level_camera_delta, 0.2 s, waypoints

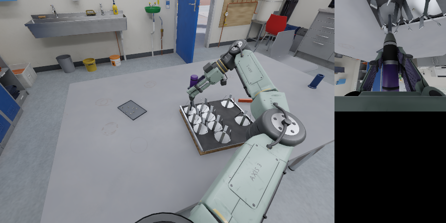R 117 387 583, -70 71 -1, 0 -2 -100, 32. Base. Camera 547, 0 67 74, 100 0 0

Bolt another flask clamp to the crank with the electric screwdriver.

R499506501500500501488 B500500500
